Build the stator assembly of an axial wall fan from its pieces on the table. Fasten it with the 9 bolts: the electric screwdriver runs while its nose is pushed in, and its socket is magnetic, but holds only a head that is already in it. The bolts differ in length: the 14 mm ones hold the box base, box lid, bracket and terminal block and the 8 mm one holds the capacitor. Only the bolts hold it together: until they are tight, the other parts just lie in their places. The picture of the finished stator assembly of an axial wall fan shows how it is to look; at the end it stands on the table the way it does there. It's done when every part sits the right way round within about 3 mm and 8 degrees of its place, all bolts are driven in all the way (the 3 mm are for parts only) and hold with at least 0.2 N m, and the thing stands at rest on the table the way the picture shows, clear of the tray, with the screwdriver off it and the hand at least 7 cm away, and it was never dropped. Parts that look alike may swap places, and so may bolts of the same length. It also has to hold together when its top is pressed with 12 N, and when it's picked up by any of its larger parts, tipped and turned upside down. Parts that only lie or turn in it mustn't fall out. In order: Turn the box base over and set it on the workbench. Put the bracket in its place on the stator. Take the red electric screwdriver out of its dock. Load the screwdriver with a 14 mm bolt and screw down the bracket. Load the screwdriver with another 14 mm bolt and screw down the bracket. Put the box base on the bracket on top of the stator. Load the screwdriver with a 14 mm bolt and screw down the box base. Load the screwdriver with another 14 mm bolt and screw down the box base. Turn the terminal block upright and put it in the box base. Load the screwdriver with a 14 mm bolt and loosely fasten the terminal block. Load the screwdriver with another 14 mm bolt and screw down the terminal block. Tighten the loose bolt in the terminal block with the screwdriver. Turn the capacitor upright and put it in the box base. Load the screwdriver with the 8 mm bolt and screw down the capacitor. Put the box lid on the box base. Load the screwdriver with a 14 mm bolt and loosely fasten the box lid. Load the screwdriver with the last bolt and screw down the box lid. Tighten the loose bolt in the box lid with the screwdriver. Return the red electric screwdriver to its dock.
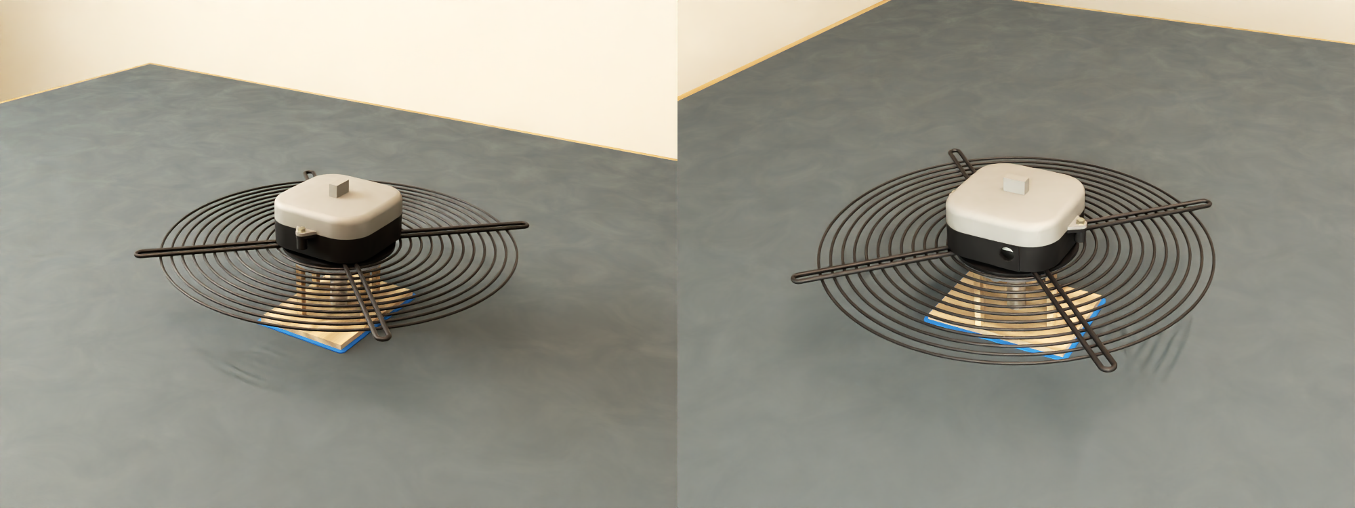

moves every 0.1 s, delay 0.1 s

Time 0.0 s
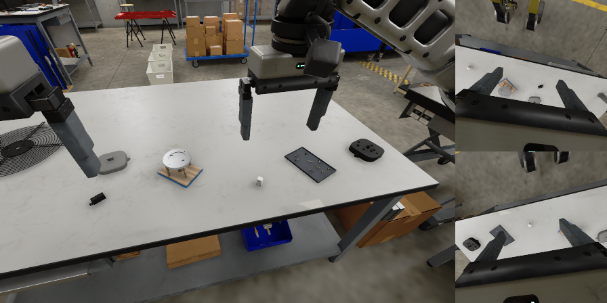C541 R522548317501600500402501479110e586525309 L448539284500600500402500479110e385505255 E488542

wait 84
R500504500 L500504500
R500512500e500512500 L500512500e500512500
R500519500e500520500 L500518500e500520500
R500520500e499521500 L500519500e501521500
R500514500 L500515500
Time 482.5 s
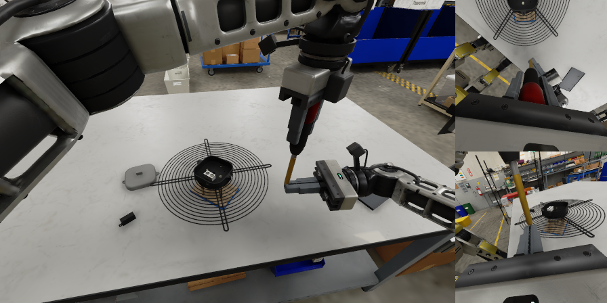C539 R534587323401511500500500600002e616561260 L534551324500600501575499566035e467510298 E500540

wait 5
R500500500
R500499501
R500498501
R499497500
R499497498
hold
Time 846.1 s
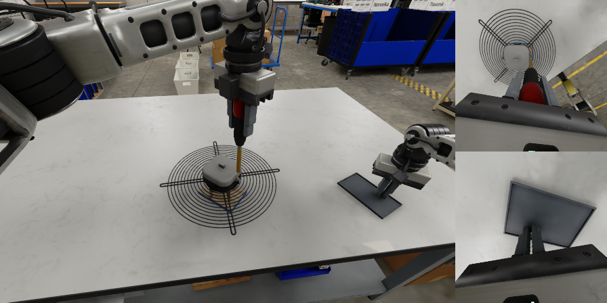C539 R617621343500600499416500555006e614549273 L508558339501600500567500425035e446515303 E500540

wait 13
R499498499500502500500
R497495498500504500500
R492495496500512500500
R487497493500520500500e506495494
R489501494500517500500
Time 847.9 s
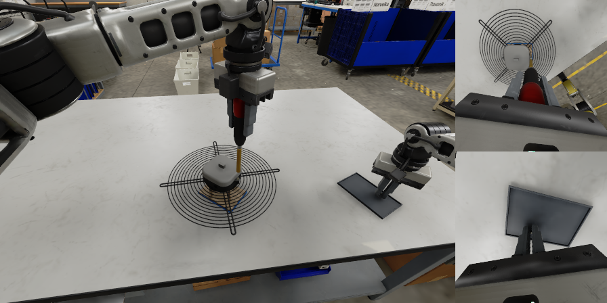C539 R615619342500600499421500562006e615549272 L508558339501600500567500426035e446515303 E500540

R495504498500509500500
R498505499
R499502500500500500514
R500500500500500500507
hold
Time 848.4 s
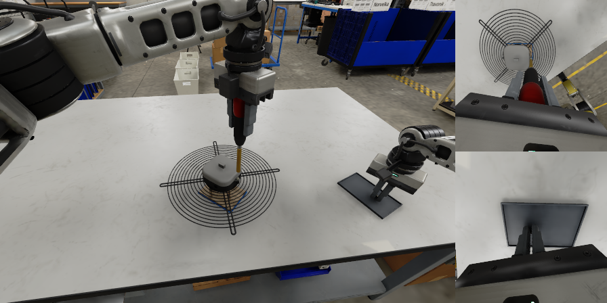C539 R612620340500600499433501574011e616548271 L508558339501600500567500426035e446515303 E500540

hold
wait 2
R501499500
R503499503
R506499507
R507500508
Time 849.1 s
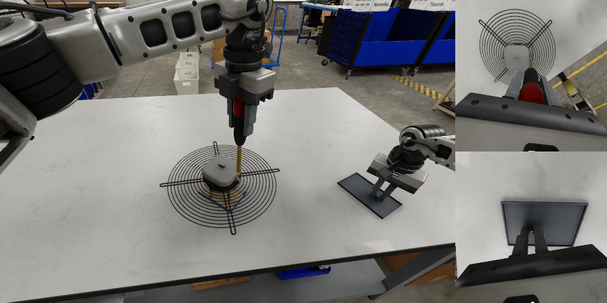C539 R613620341500600499433501574013e615548271 L508558339501600500567500425035e446515303 E500540

R507500507
R505501505
R502503502
hold
hold
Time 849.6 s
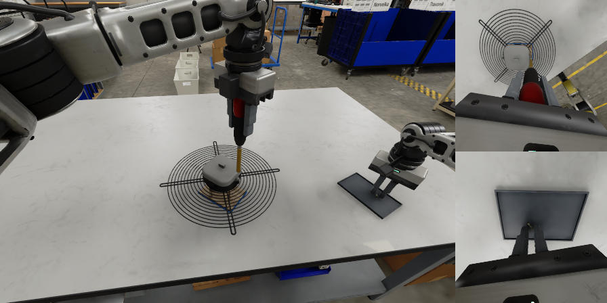C539 R616620344500600499433501574013e613549274 L508558339501600500567500425035e446515303 E500540

hold
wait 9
R500502500500500500487
hold
hold
hold
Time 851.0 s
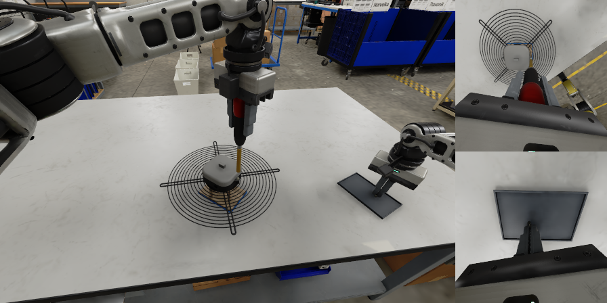C539 R616620344500600500433500574002e613549274 L508558339501600500567500425035e446515303 E500540

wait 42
R501500499 L501499499
R501493499 L506499497500501500500
R500483499500500501500 L512498493
R494474498500502505500 L523497487500502500500
R484472495500505510500 L533497482500503500500
R470479491500510518500 L538497479501504500500
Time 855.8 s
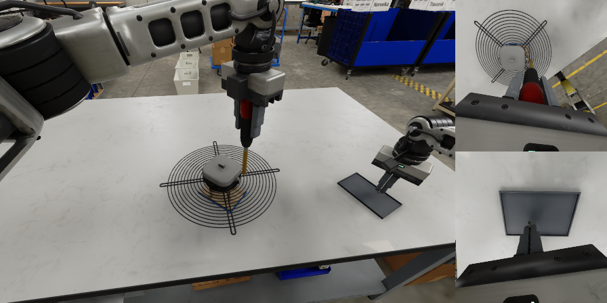C539 R615614344497600500434499575002e615546273 L513557336501600500565499424035e450515303 E500540

R457487486498514526500 L538496477501504500500
R451491483497515530500 L538494477500503500500
R449492483496515531500 L536494478500503500500
R449492483494515531500 L527496483
R450491484492514531500 L517497490
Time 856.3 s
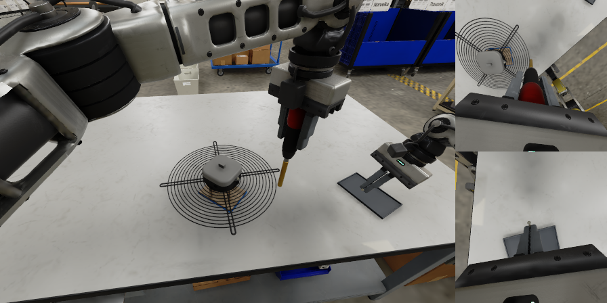C539 R593606337454589502459477588002e620547264 L533555324500600500560500420035e466513299 E500540

R450489485490512531500 L508498496500501499500
R450487486489511531500
R451486485489510531500 L500500500500500500500
R453486485488508531500e499513491 L499499500
R454486485487506530500
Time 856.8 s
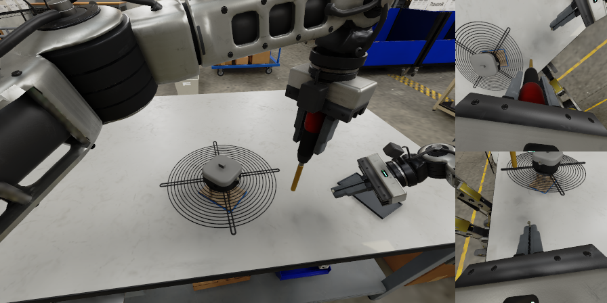C539 R566600328414551504493481598002e621553256 L538555321501600501559500419035e470512298 E500540

R454487487487505528500
R460491490491503521500
R468495494495501512500
R477498497498500505500
R484500498
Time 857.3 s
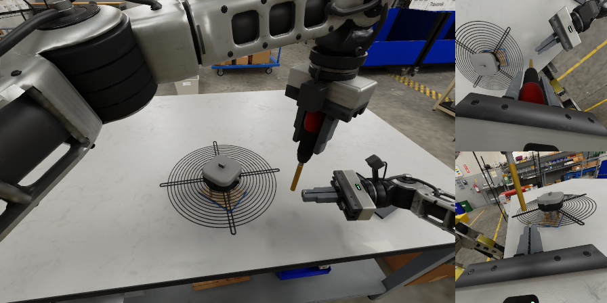C539 R544594323401512505505500600002e618562255 L538555321500600501559500420035e470512298 E500540

R492501499
R497501500500500500500
hold
R500500500
hold
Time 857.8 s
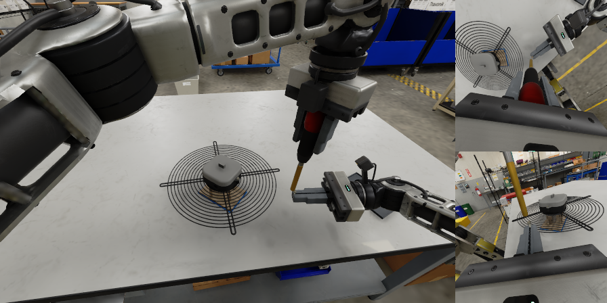C539 R539594322401510505505500600002e617563256 L538555321500600501559500420035e470512298 E500540

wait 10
R499499499
R497496498
R495494498
R496494499
R498495500
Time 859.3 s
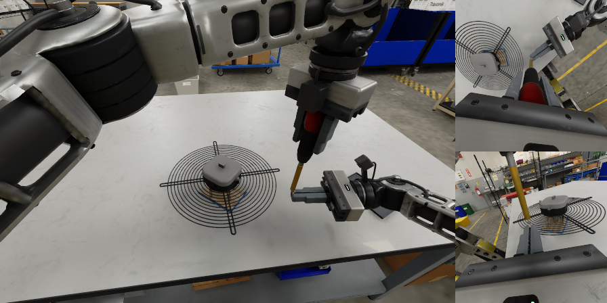C539 R538592321401511505505500600002e618563255 L538555321500600501559500420035e470512298 E500540

R500495501
R501496501
R500496502 L500500500
hold
R499498500
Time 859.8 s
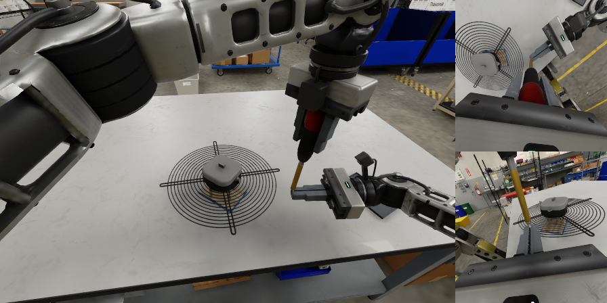C539 R538591322401511505505500600002e618562255 L538554322501600501559500420035e470512298 E500540

R499498498
R501498497
R502498497 L500502500500496500500
R502499499500500501500 L500502500500484500500
R501499501 L500502500500473500500
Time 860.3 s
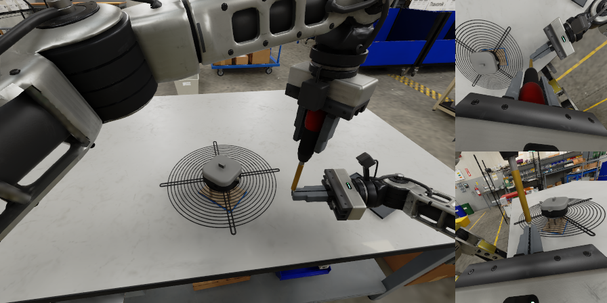C539 R538591321401511505506500600002e619562255 L538554321501600500563500423035e470512298 E500540

R499498502 L501501500500468500500
R498498500 L501501500500467500500
R499499498 L501502500500467500500
L501503500500467500500
R502499499 L501502500500467500500
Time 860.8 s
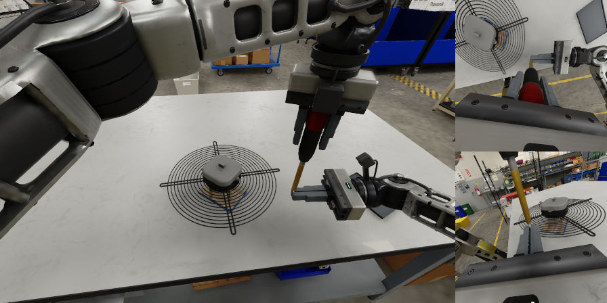C539 R538591321401511506506500600002e618562255 L538554321501600500596500471035e471511297 E500540

R502499500 L501502500500467500500
R501499501 L500502500500467500500
R499499502 L499502500500467501500
R498498500 L500501500500467501500
L500501499500467500500
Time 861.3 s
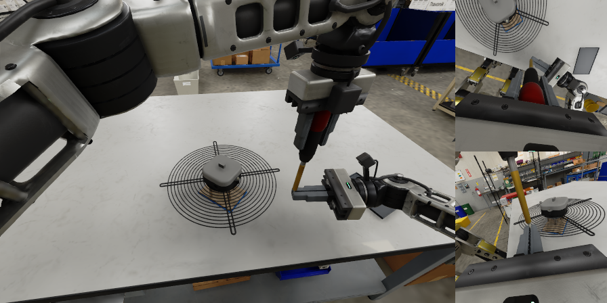C539 R538591321401511505505500600001e618562255 L539554321500600500595500531035e471510297 E500540

R501499499 L500501499500467500500
L500501500500473500500
L500500501500494500500
R501500501 L500499501500508500500
L499500501500501500500
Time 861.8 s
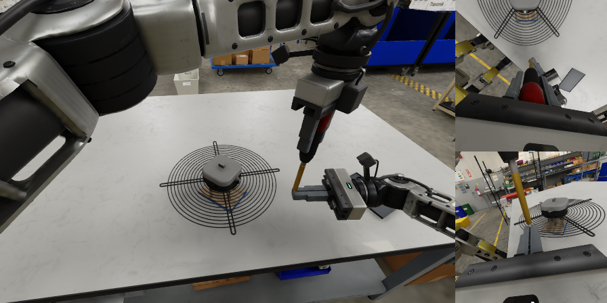C539 R538590321401510506506500600001e618562255 L539554321500600500578500562035e471509297 E500540

L499500500500493500500
L499500500500500500500
R501500499 L500499499500507501500
L500499499500503501500
L499499499500498501500
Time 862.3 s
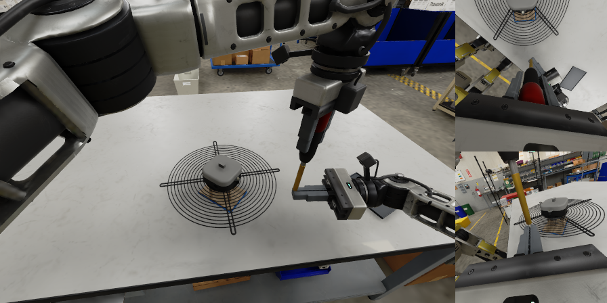C539 R538591321401510505506500600001e618562255 L539555321500600500579499561035e471509297 E500540

R500501500
L499499499500500501500
hold
L500499499
hold
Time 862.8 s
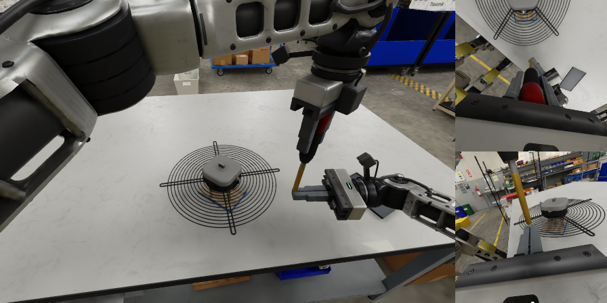C539 R538591321401510505506500600001e618562255 L539555321500600501578499562035e471509297 E500540

hold
hold
hold
hold
hold
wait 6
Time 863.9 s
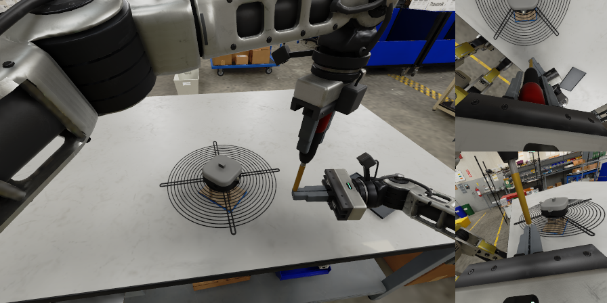C539 R538591321401510505506500600001e618562255 L539555321500600501578499562035e471509297 E500540

hold
hold
hold
hold
hold
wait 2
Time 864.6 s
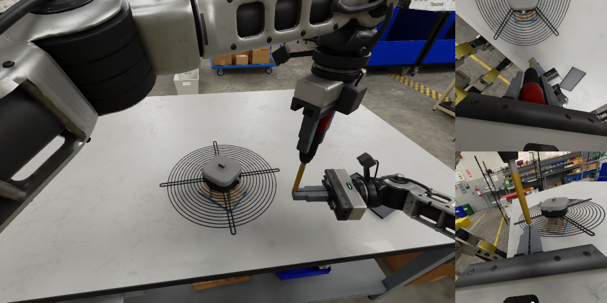C539 R538591321401510505506500600001e618562255 L539555321500600501578499562035e471509297 E500540

hold
hold
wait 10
R500499500500500500514
R500499500500500500513
hold
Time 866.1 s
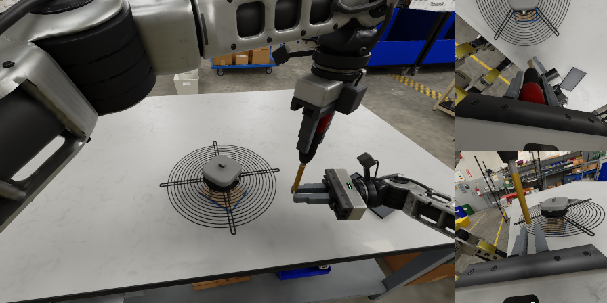C539 R538591321401510506506500600015e618562255 L539555321500600500578500562035e471509297 E500540

hold
R502500500 L498498501500501500500
R513499499500500499500 L490491507500503500500
R524498497498501497500 L481485513500507499500
R528497494490502487500 L476489516500518499500
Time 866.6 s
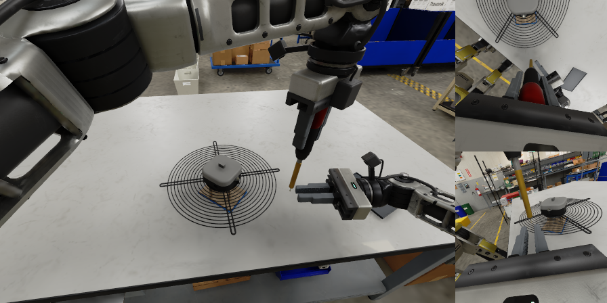C539 R542590321401512506506500600014e619561254 L536552323500600500580500560035e470509297 E500540

R527495490481504476500 L475496516500529500500
R524494488477508468500 L475500516500533501500
R522494485476511465500 L475500515500533500500
R523492485477514465500 L473500515500534500500
R526490485479517464500 L472500516500534500500
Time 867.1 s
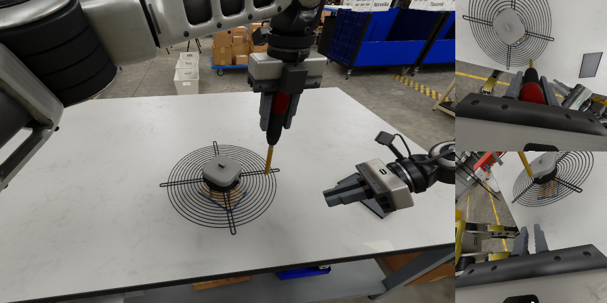C539 R556588315420560505527528592014e627543247 L522551332500600500600500510035e459509300 E500540

R528490485481520463500 L473500517500534500500
R528489485484523462500 L473500518501535500500
R527489485487524464500 L473500518501535500500
R526489486491523466500 L473499517500535500500
R520491490494518474500 L472499517500533501500
